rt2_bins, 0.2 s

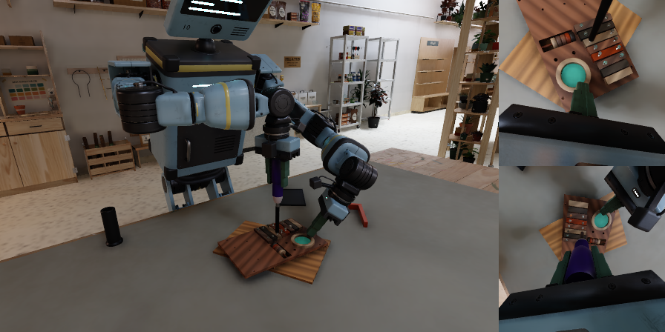R 471 -1 197, -1 3 -100, 96 29 0, 34. L 533 72 44, -34 -41 -84, -76 64 -1, 0. Base. Camera 1022 -445 472, -80 51 -31, 55 83 -3

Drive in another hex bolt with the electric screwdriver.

0 128 128 128 128 128 128 208 128 128 128 128 128 128 255 128 128 128
